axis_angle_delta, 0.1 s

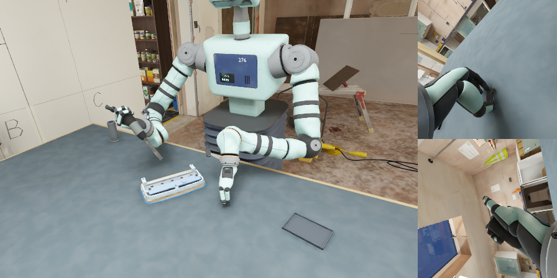R 543 -161 315, 21 32 92, 92 -38 -8, 0, tips 61 77 66, 18 31 72, 4 22 60. L 464 141 4, 2 1 -100, -91 -41 -2, 3, tips 14 -29 90, 15 -51 92, 5 -37 62. Base. Camera 1032 457 549, -75 -49 -44, -52 85 -4

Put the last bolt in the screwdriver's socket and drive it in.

right position: 0.0 0.0 0.1; rotation: 0.95 0.31 0.05 0.1; thumb: -0.7 0.3 0.1; index: 0.0 0.0 -1.0; middle: 0.0 0.3 -0.9
left position: 0.3 -0.3 -0.7; rotation: -0.79 -0.57 -0.22 0.2; gripper: 0.3; thumb: 0.0 0.0 0.0; index: 0.0 0.0 0.0; middle: 0.0 -0.1 0.0
base: 0.0 0.0 0.0
